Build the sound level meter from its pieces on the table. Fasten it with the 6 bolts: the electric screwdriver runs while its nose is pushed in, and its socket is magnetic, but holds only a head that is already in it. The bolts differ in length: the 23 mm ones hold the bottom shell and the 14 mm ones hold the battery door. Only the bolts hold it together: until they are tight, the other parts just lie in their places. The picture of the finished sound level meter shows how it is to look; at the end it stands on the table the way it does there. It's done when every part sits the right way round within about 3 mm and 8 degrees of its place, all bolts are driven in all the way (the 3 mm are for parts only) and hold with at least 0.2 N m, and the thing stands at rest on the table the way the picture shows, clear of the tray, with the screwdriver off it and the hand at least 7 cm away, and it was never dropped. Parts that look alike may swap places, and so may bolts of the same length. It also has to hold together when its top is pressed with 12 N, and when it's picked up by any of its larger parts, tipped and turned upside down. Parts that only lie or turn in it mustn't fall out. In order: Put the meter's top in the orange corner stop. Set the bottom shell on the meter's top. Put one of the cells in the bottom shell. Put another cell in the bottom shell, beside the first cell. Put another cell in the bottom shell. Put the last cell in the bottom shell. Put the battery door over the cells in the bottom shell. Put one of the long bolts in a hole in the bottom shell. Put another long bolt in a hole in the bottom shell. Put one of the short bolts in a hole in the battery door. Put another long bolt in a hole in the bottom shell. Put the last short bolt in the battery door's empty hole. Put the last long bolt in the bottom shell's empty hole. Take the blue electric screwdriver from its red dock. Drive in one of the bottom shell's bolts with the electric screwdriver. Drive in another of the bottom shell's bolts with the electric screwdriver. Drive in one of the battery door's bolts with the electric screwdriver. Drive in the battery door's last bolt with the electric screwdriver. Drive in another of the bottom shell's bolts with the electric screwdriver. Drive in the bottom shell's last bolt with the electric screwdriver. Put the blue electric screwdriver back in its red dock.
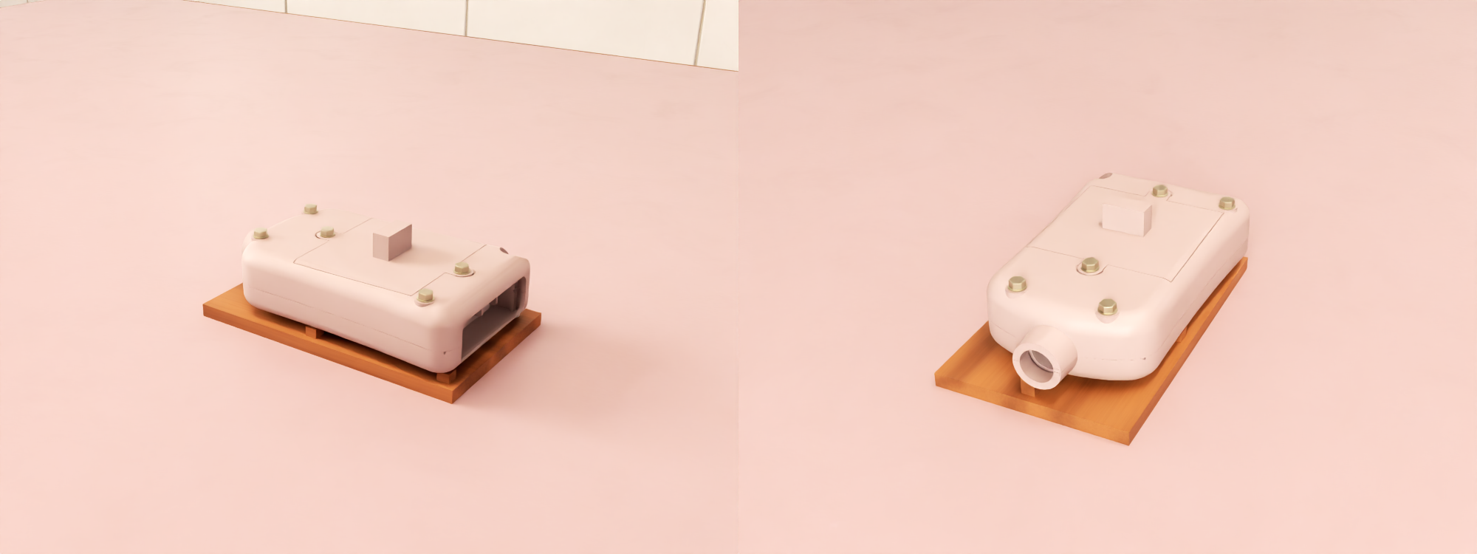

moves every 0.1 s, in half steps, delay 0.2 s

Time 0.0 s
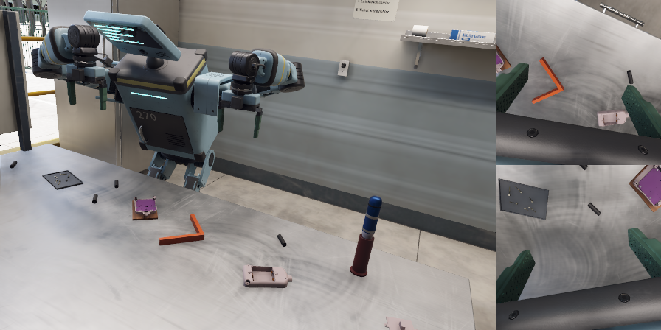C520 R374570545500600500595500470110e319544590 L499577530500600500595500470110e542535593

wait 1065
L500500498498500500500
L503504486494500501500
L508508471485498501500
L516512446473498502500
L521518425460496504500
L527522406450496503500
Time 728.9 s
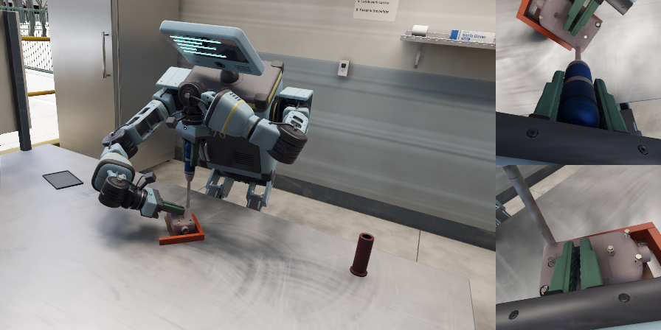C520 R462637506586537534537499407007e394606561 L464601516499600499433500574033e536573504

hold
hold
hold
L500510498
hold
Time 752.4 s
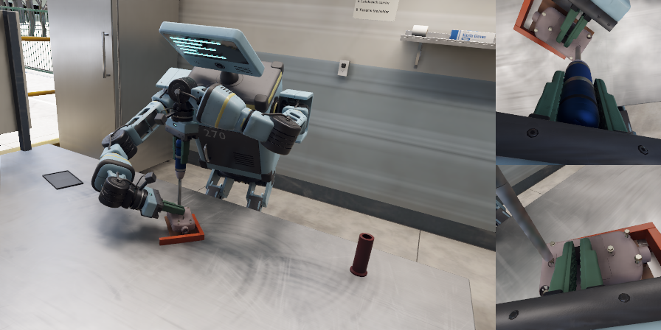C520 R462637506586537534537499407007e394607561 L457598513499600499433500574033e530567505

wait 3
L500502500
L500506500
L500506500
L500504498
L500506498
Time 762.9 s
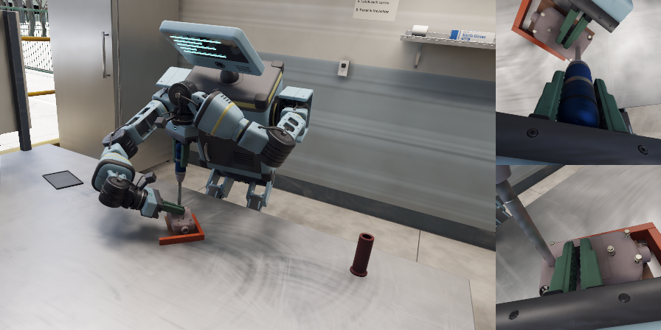C520 R463637506587537534537499407007e394607561 L457600513499600499432500574033e528575506

L500458498e504444499
L501460494e508446500
L505464485e514448501
L512476474e518458500
L517484461e525462499
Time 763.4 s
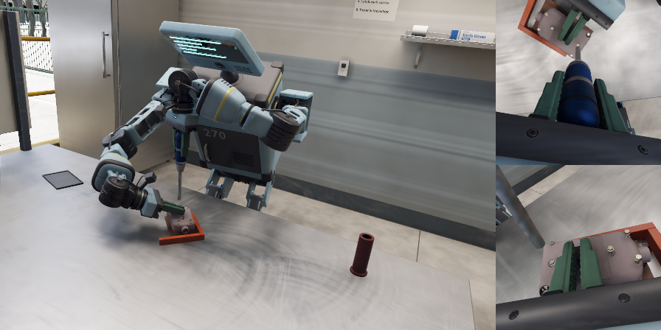C520 R463637506587537534537499407007e394607561 L457590512499600499432500574033e530561506

L520498453e529474498
Re500502500 L519498451e527472500
L516506454e520480500
L512514466
L509518479
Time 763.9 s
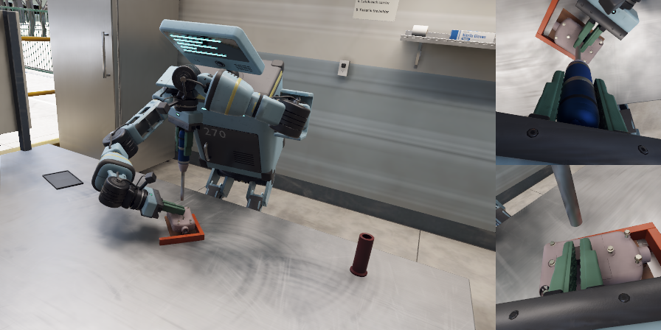C520 R463637506586537534537499407007e394607561 L462589500499600500433500574033e537553506

L504528491
L500532498
L500528500
L500522500
L500512500
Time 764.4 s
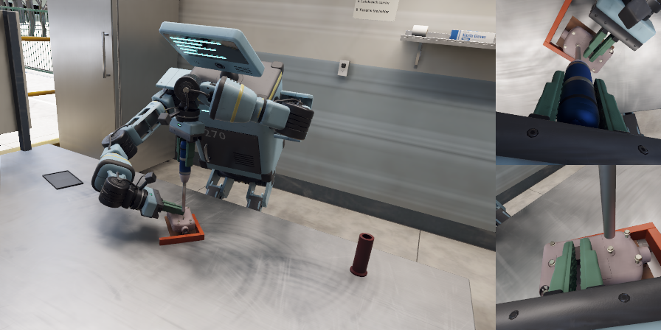C520 R463637506586537534537499407007e394607561 L463595497499600499433500574033e539557505

L500506500
hold
hold
hold
hold
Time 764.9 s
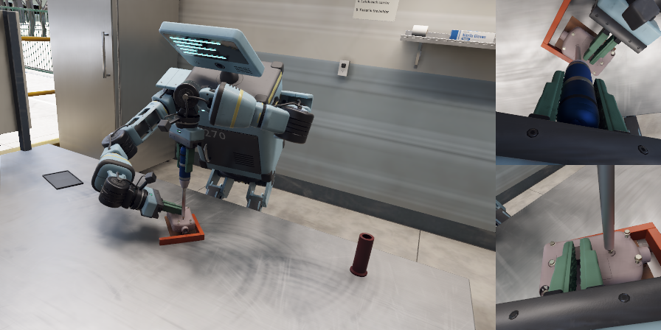C520 R463637506586537534537499407007e394607561 L463598497499600499433500574033e539558505

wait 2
L498502498
L498506498
L500506498
L500506500
L500508500
L500508500
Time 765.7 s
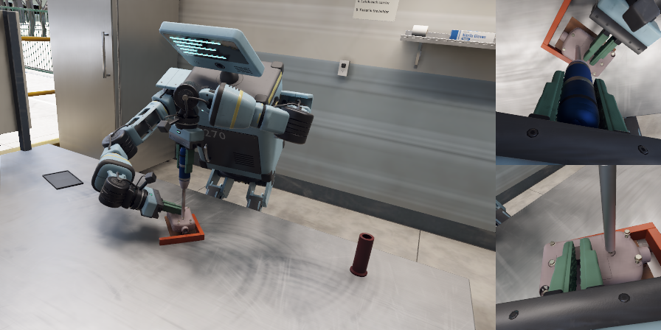C520 R463637506586537534537499407007e394607561 L463599497499600499433500574033e539559504

hold
L500508498
L500510498
hold
L500508500
hold
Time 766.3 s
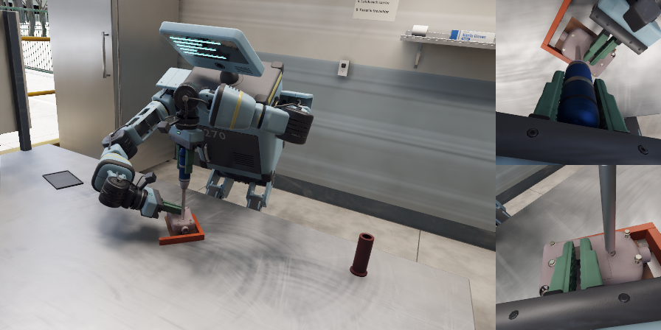C520 R463637506587537534537499407007e394607561 L463599497499600499433500574033e539559504

hold
L500508500
hold
hold
hold
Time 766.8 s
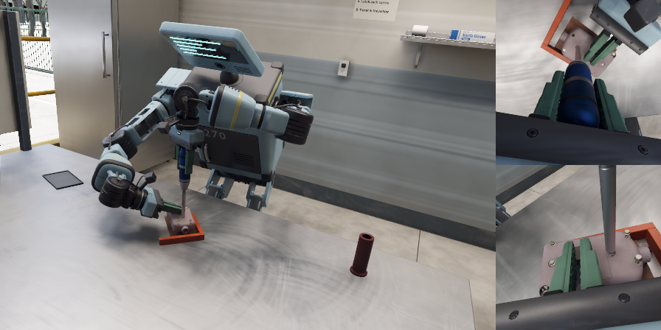C520 R463637506587537534537499407007e394607561 L463600497499600499433500574033e539559504

hold
hold
hold
Le482582498
hold
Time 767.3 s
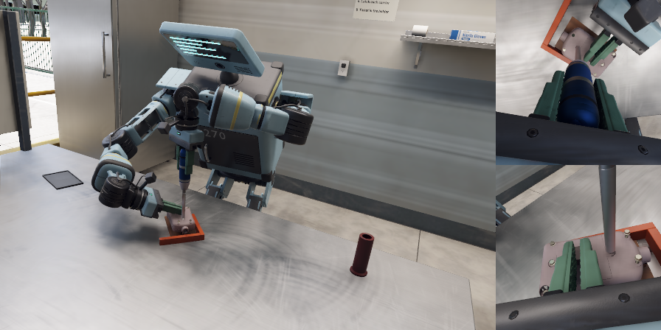C520 R463637506587537534537499407007e394607561 L463600497499600499433500574033e539559504

L500504498
L500492498e504488499
L500492500
hold
hold
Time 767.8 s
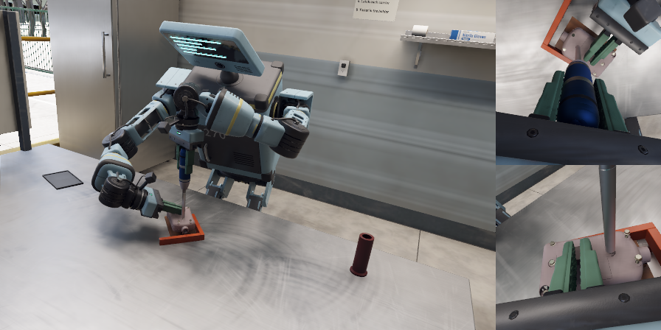C520 R463637506587537534537499407007e393607561 L463599497499600499433500574033e537568504

hold
hold
hold
L500500500
L500504500
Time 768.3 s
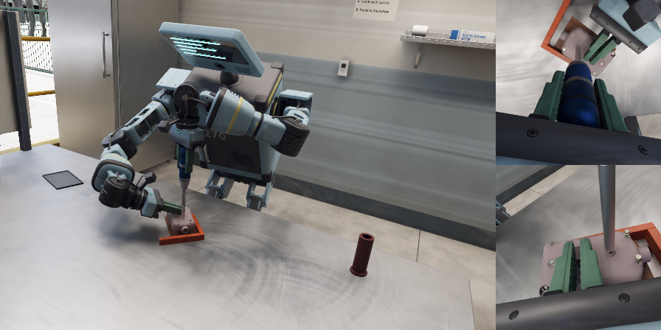C520 R463637506587537534537499407007e393607561 L463599497499600499433500574033e537567504

L500506498
L500506498
L500506500
L500508500
hold
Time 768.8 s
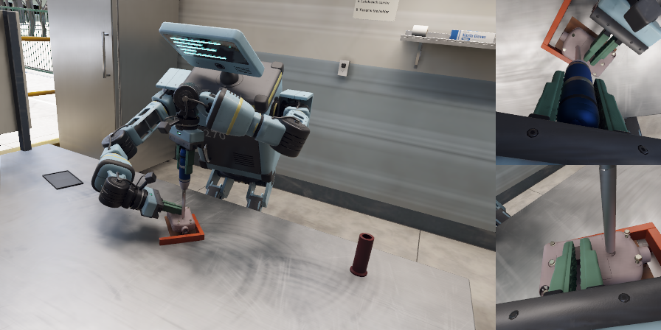C520 R463637506587537534537499407007e394607561 L463599497499600499433500574033e537568504

L500508500
hold
L500508500
L500510498
hold
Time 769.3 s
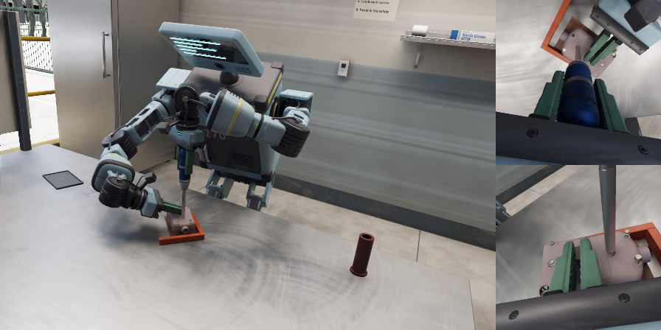C520 R463637506587537534537499407007e394607561 L463600497499600499433500574033e537568504

hold
L500508500
hold
hold
hold
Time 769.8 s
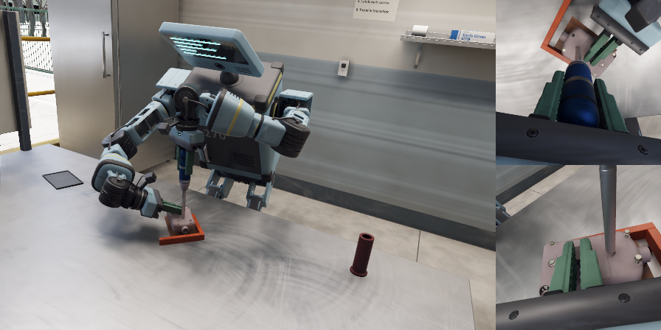C520 R463637506587537534537499407007e394607561 L463600497499600499433500574033e537568504

hold
hold
Le485548505
hold
hold
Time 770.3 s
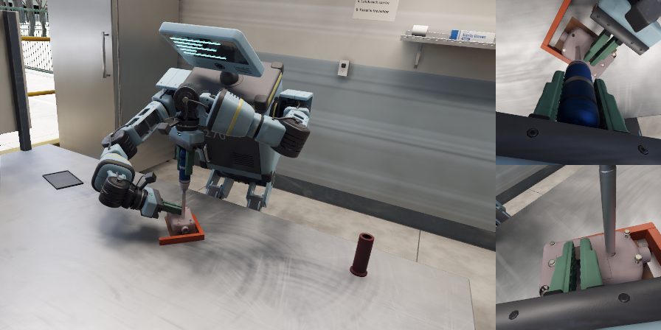C520 R463637506587537534537499407007e394607561 L463600497499600499433500574033e536572504

L500510500
hold
hold
hold
hold
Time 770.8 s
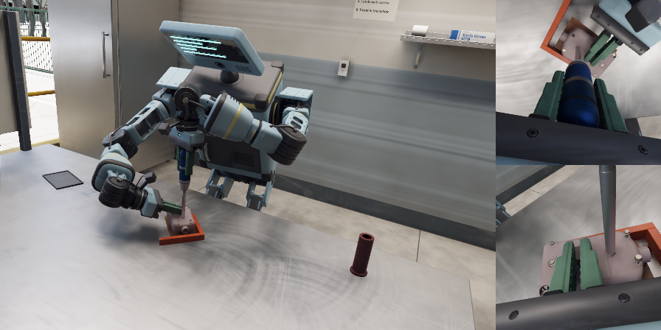C520 R463637506587537534537499407007e394607561 L463600497499600499432500574033e535574505

hold
hold
L500510498
hold
hold
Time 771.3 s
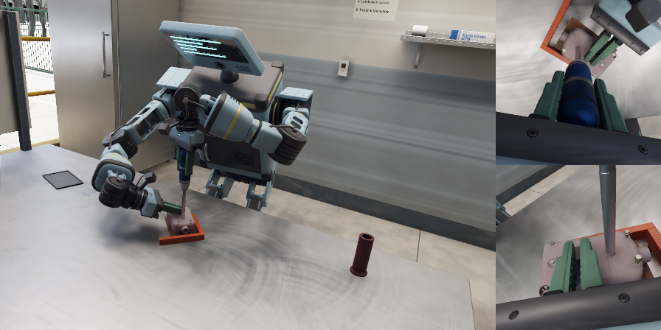C520 R463637506587537534537499407007e394607561 L463600497499600499432500574033e535574505

L500508500
hold
hold
L500510500
hold
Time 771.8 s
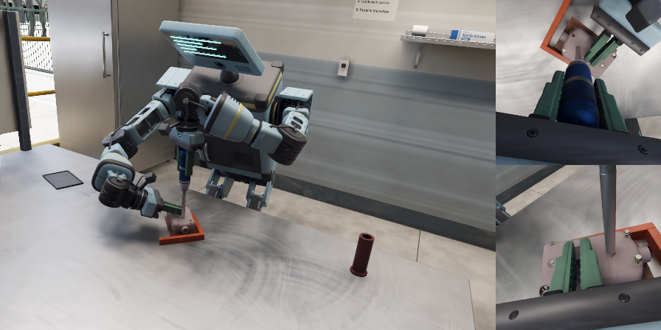C520 R463637506587537534537499407007e394607561 L463601497499600499432500574033e535574505

hold
hold
hold
hold
hold
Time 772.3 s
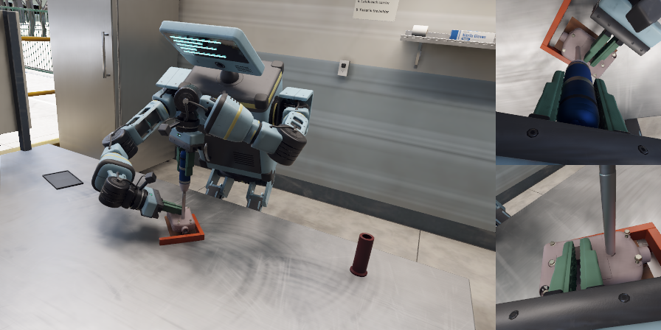C520 R463637506587537534537499407007e394607561 L463601497499600499432500574033e535574505

L500510498
hold
hold
hold
L500510500
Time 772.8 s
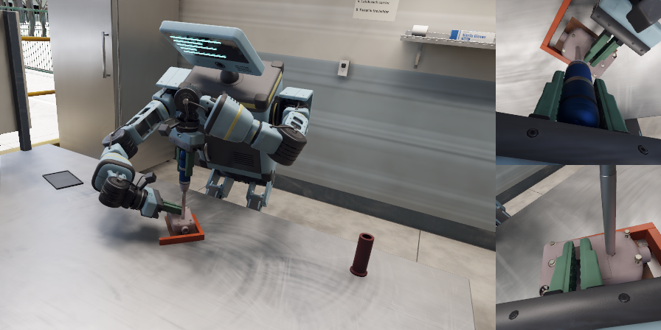C520 R463637506587537534537499407007e394607561 L463601497499600499432500574033e535574505

hold
hold
hold
hold
hold
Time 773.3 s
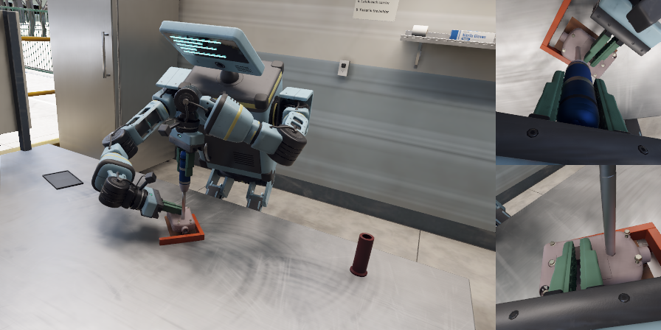C520 R463637506587537534537499407007e394607561 L463601497499600499432500574033e535574505

hold
hold
L500510500
hold
hold
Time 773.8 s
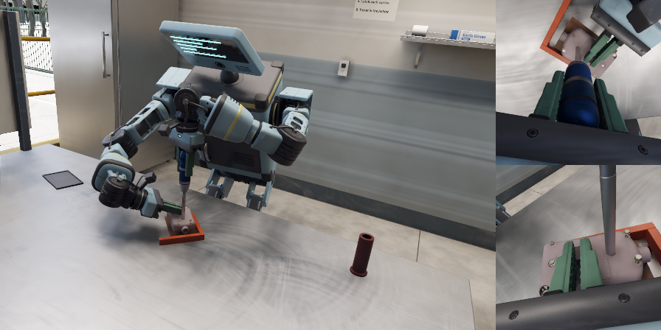C520 R463637506587537534537499407007e394607561 L463601497499600499432500574033e535574505

hold
hold
hold
hold
hold
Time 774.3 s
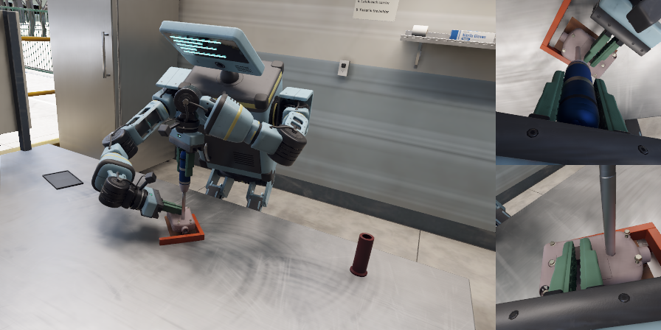C520 R463637506587537534537499407007e394607561 L463601497499600499432500574033e535574505

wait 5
Le487540505
hold
hold
L500504498e504492499
L500498498
L502490500e507480497
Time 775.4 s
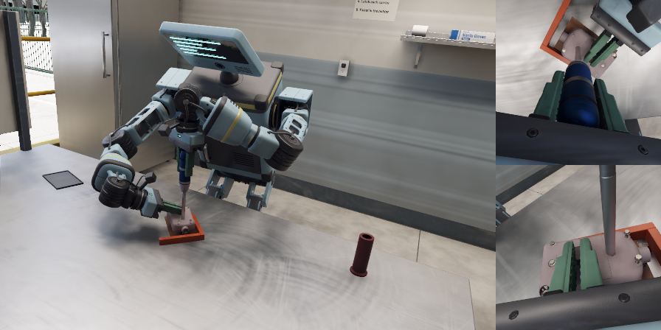C520 R463637506587537534537499407007e394607561 L463601497499600499432500574033e534578505

L500484498
L497474493e500466498
L494472482e496458499
L490484469e496460501
L490496469e496468501
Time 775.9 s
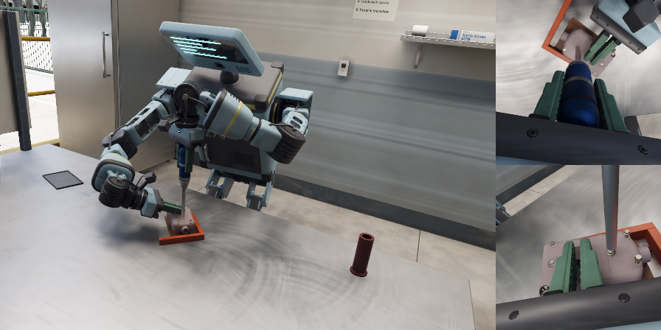C520 R463637506587537534537499407007e394607561 L462596494499600500433500574033e534571505

L493504476
L495506485e500488500
L497504493
L500504498e504490499
hold
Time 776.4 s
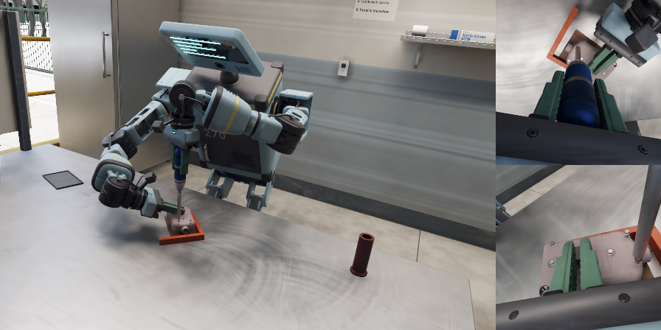C520 R463637506587537534537499407007e394607561 L461597490499600499433500574033e533566505

hold
hold
hold
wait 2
L500504500
L500506500
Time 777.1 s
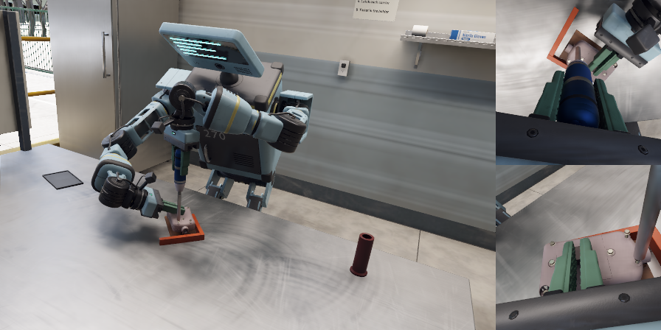C520 R463637506587537534537499407007e393607561 L461598490499600499433500574033e534565505

L500506500
L500506500
L500508498
L500510498
hold
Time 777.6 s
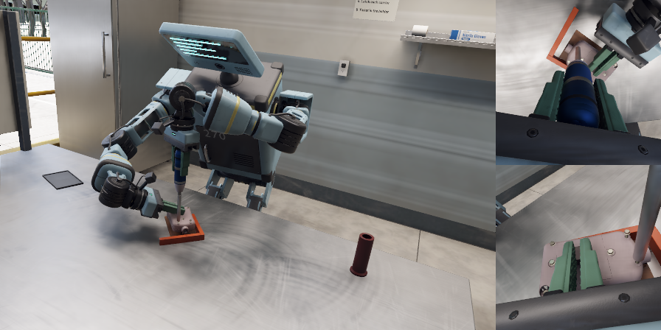C520 R463637506587537534537499407007e393607561 L461599490499600499433500574033e534565505

hold
hold
L500506500
L500508500
hold
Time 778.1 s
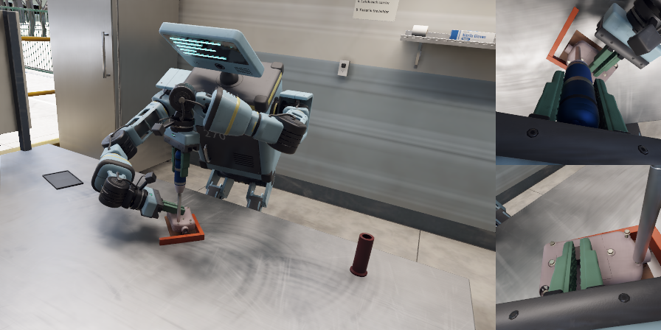C520 R463637506587537534537499407007e393607561 L461599490499600499433500574033e534566505

L500508498
L500510498
hold
hold
hold
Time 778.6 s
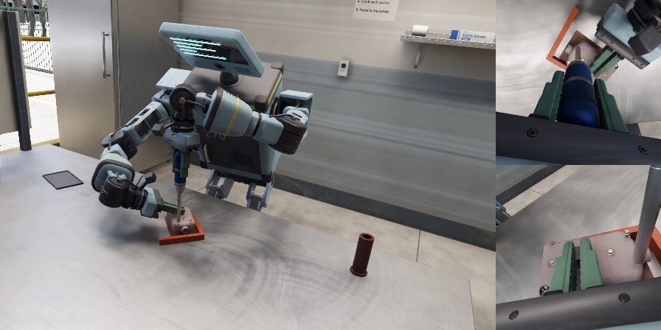C520 R463637506587537534537499407007e393607561 L461599490499600499433500574033e534566505

hold
hold
hold
Le479560504
hold
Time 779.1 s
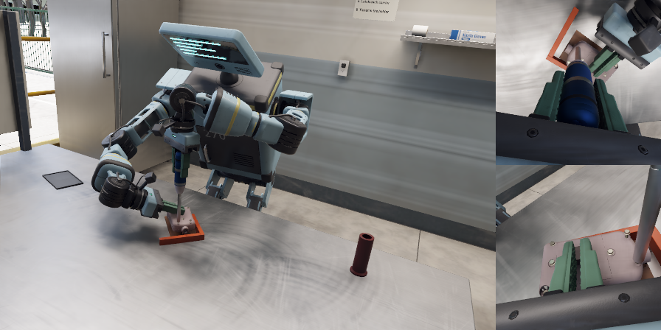C520 R463637506587537534537499407007e393607561 L461599490499600499433500574033e534566504

L500504500
L500492500e502486500
L500494500
hold
hold
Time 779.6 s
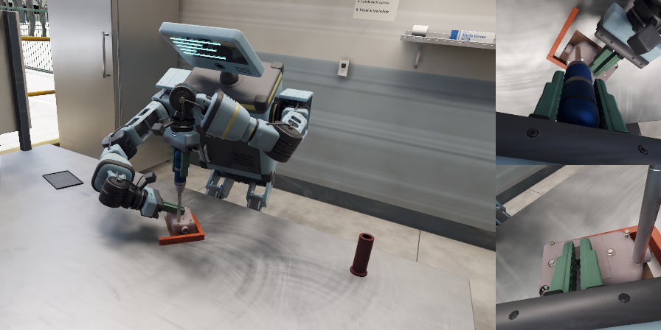C520 R463637506587537534537499407007e394607561 L461599490499600499433500574033e532572505

hold
hold
hold
L500500500
L500506500
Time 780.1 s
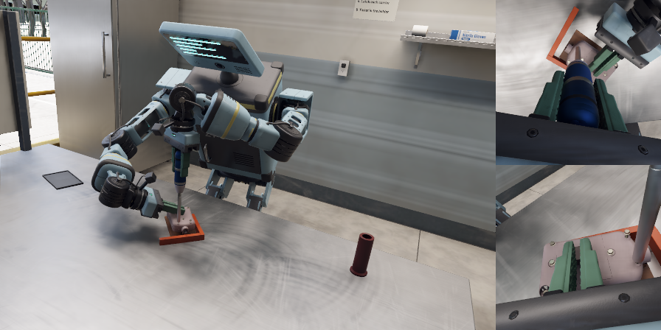C520 R463637506587537534537499407007e394607561 L461599490499600499433500574033e532572505

L500510498
L500512498
hold
hold
L500510500
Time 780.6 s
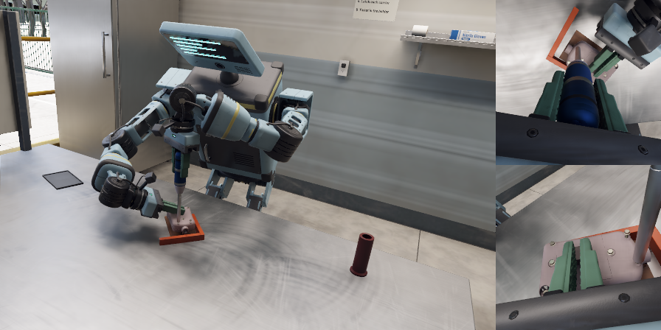C520 R463637506587537534537499407007e394607561 L461600490499600499433500574033e532572505

hold
hold
L500510498
hold
hold
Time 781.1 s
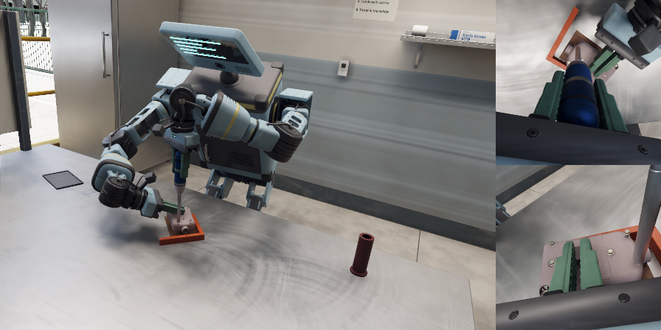C520 R463637506587537534537499407007e394607561 L461600490499600499433500574033e532572505

L500510500
hold
hold
L500510498
hold
